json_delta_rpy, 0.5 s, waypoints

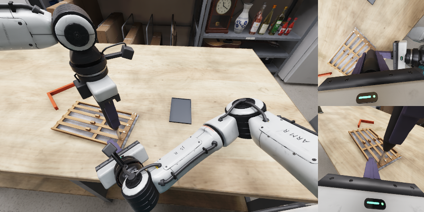R 408 116 37, 74 40 -53, 47 -88 0, 0. L 430 86 152, 1 0 -100, -88 -47 0, 36. Base. Camera 147 -13 500, 66 -11 -74, -16 -99 0

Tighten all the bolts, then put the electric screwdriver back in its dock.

{"right": {"position": {"x": 0.3, "y": -1.1, "z": -3.8}, "rotation": {"roll": -0.3, "pitch": 0.5, "yaw": -0.1}}, "left": {"position": {"x": 0.3, "y": 0.7, "z": 8.9}, "rotation": {"roll": 0.2, "pitch": 0.2, "yaw": 0.0}, "grip": 0.21}}
